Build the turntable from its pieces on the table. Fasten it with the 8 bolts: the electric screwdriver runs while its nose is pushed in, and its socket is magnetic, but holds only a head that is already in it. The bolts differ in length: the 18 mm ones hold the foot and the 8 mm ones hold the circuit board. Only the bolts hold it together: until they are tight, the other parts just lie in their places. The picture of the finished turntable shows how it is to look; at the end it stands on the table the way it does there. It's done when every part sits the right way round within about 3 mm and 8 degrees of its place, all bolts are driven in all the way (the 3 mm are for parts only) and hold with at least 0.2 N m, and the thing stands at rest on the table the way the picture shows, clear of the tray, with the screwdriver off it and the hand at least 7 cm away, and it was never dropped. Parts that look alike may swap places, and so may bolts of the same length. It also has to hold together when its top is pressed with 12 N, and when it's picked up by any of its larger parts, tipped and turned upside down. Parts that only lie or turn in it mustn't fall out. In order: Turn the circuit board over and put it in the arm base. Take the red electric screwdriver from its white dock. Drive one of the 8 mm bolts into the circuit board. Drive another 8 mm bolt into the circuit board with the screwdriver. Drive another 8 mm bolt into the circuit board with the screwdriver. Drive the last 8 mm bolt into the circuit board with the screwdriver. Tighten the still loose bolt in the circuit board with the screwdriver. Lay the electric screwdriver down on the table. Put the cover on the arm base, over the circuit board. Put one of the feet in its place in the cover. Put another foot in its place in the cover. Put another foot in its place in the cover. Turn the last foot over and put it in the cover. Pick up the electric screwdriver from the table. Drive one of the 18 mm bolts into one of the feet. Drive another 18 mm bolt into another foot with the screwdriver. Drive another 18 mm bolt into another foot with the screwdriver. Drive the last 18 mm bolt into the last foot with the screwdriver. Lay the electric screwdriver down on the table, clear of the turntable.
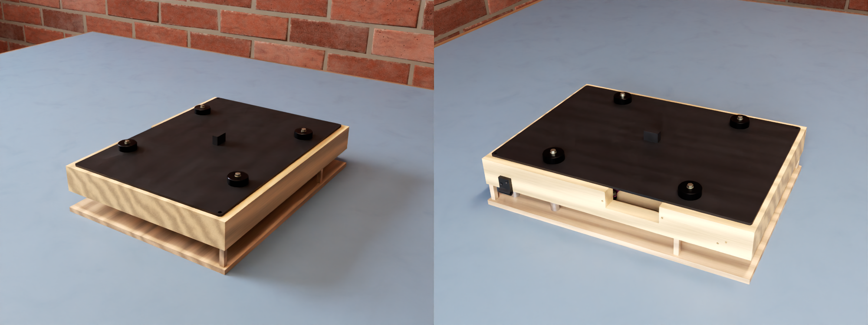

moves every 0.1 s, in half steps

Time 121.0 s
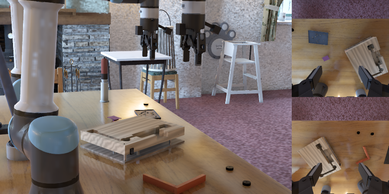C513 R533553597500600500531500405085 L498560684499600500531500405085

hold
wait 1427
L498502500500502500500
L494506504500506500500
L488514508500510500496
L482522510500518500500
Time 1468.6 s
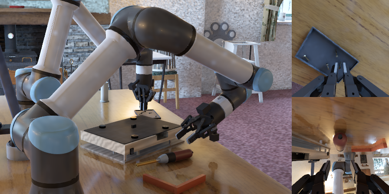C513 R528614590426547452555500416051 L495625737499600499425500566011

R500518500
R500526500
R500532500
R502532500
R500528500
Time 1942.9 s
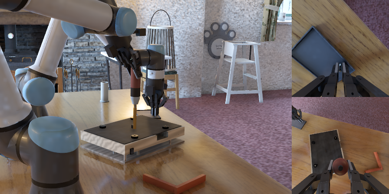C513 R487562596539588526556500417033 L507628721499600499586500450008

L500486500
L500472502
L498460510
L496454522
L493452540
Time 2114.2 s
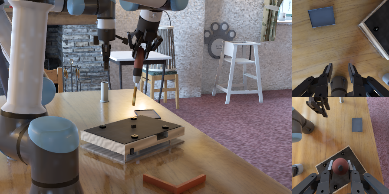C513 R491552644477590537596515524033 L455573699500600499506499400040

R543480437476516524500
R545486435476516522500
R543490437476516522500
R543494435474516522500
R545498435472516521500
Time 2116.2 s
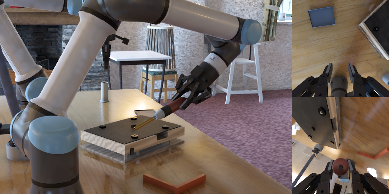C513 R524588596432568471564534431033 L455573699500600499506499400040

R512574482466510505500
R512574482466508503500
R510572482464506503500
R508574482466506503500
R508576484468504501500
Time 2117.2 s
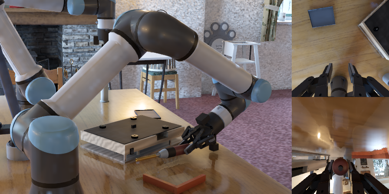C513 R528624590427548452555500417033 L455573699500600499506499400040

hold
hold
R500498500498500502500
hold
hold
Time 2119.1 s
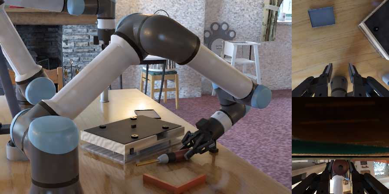C513 R528628590427547451555500417033 L455573699500600499506499400040

hold
hold
hold
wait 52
R500500500
R500502500500500502515
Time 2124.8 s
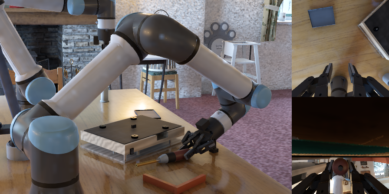C513 R528628590427548452555500417033 L455573699500600499506499400040

R500502500500500500500
hold
hold
hold
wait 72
R500496500
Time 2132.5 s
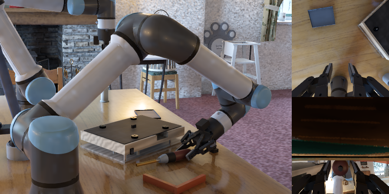C513 R528628590427548452555500417048 L455573699500600499506499400040

R500486498
R500472498
R500456500
R500444502
R500438500
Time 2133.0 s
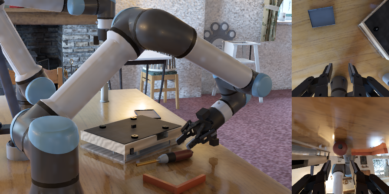C513 R528617590427548452555500417048 L455573699500600499506499400040

R500438500
R500436500
R500436500
R500436500
R500438498
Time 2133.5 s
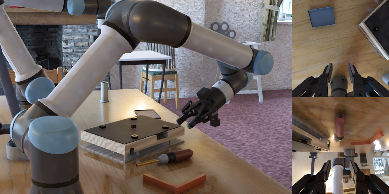C513 R528600590427548452555500417048 L455573699500600499506499400040

R500442500
R500450500
R500466500
R500478500
R500490500
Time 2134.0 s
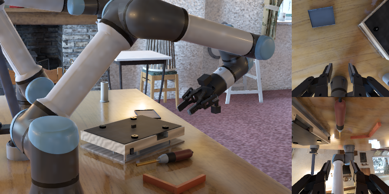C513 R528589589427548452555500417048 L455573699500600499506499400040

hold
hold
hold
hold
hold
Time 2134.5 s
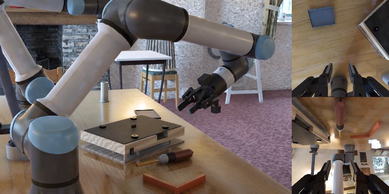C513 R528589589427548452555500417048 L455573699500600499506499400040

hold
hold
hold
hold
hold
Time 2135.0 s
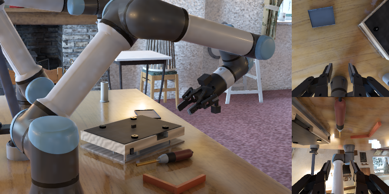C513 R528589589427548452555500417048 L455573699500600499506499400040

done
